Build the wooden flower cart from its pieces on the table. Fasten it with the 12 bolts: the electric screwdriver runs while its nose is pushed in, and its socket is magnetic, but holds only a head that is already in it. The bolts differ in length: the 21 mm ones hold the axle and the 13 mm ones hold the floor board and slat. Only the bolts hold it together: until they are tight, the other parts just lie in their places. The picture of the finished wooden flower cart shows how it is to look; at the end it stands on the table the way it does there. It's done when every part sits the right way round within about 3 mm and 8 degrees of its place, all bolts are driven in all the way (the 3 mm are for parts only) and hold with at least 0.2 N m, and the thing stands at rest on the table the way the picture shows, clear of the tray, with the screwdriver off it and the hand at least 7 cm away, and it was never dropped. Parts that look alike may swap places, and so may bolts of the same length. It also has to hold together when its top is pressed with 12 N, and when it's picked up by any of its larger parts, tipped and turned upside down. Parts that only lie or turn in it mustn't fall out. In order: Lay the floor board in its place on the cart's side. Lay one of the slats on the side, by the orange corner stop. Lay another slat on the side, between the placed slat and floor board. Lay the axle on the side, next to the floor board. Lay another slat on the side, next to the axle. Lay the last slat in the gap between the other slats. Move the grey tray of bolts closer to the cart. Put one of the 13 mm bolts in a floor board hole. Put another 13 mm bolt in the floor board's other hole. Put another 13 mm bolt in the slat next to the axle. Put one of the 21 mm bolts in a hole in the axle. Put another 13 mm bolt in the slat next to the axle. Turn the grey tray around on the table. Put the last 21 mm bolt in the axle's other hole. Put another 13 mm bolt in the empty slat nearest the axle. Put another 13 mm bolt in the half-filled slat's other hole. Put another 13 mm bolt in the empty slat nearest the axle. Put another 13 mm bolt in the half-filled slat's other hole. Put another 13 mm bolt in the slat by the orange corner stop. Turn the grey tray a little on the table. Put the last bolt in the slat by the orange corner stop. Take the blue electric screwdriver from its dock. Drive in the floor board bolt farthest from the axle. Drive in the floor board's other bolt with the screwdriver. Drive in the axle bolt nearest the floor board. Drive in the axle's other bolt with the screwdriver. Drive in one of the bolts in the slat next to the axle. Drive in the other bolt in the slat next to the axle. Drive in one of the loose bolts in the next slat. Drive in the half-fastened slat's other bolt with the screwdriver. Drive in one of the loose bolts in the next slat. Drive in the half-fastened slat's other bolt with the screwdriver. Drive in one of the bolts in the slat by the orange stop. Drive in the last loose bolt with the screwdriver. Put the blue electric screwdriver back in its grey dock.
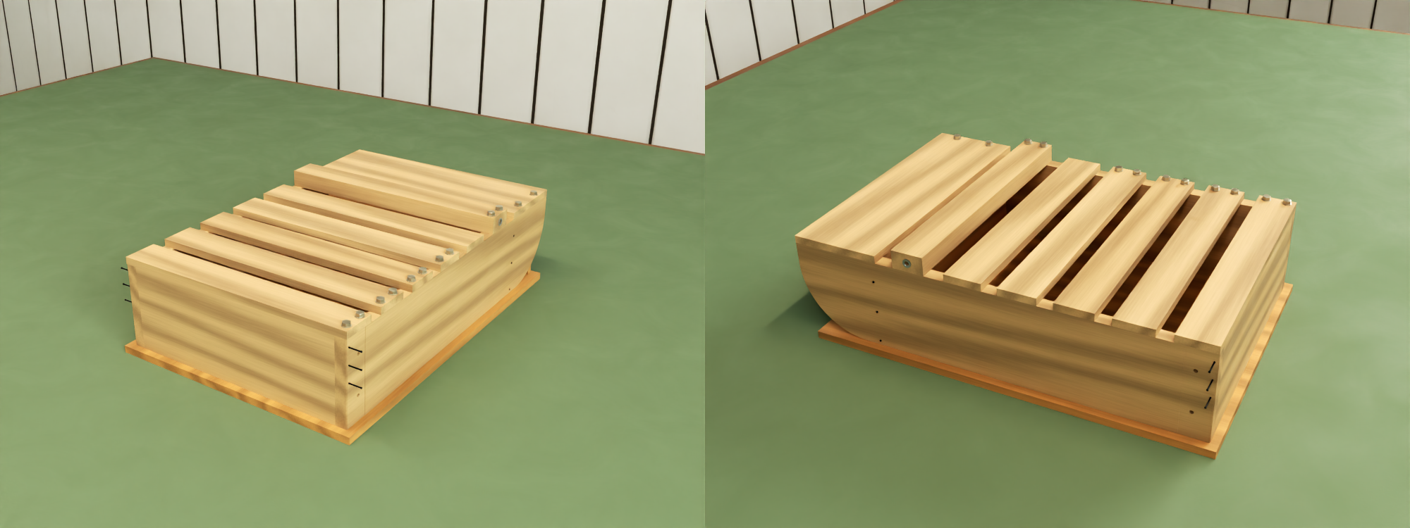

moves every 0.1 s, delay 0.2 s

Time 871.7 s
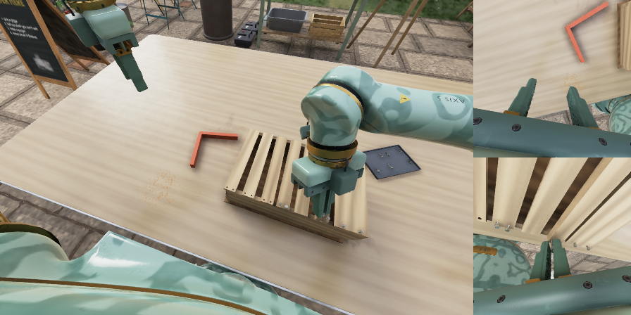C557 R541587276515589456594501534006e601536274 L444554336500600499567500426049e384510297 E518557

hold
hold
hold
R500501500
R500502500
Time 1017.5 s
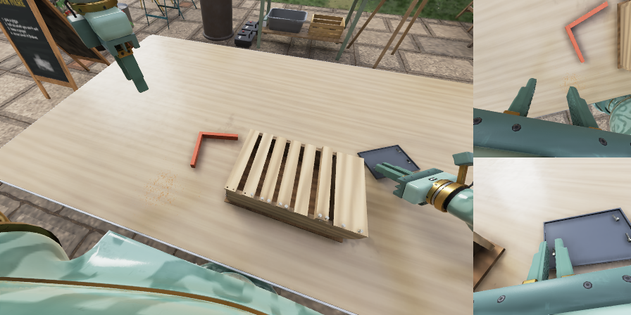C557 R603608315476555580596500529011e631548206 L444554336500600499567500426049e384510298 E518557

hold
R501500500
R500500500
R500501500
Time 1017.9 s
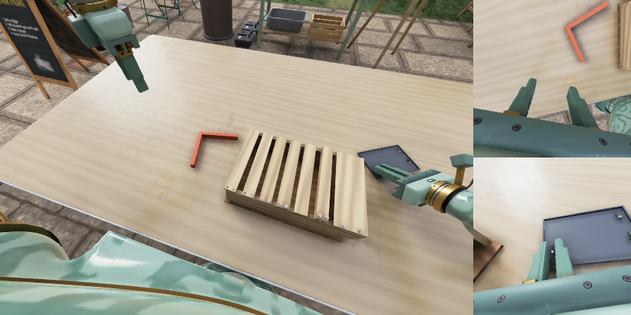C557 R603609315475555580596500530011e631548207 L444554336500600499567500426049e384510298 E518557

R500501500
hold
R500501500
R500501500500500500496
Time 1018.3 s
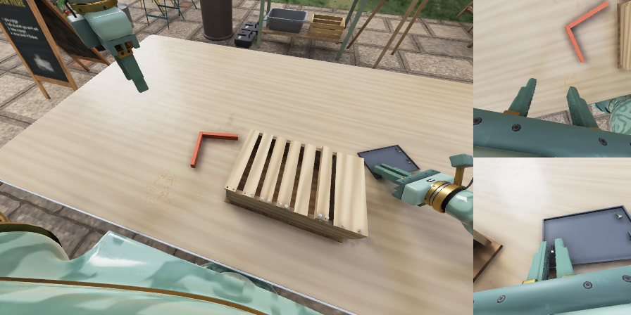C557 R605612313476554580596500529011e633551204 L446558334500600499567500425049e385513296 E518557

hold
R501501500500500500497
hold
hold
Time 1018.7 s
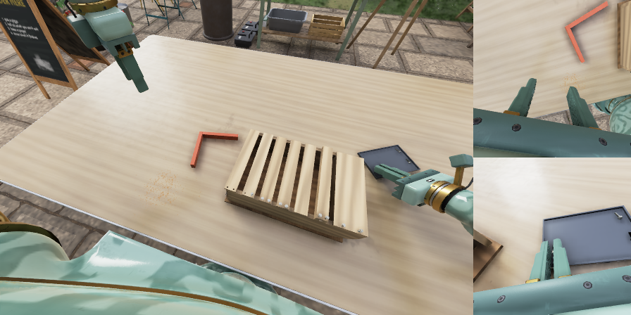C557 R605612313475554580596500529006e633551204 L446558334500600499567500425049e385513296 E518557

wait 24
R500501499499500500505
hold
hold
hold
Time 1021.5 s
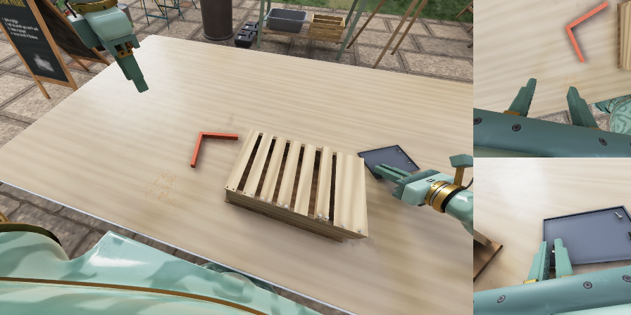C557 R605612313475554580596500529011e633551204 L446558334500600499567500425049e385513296 E518557

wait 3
R501499499
R501496498
R502491495
R502487491
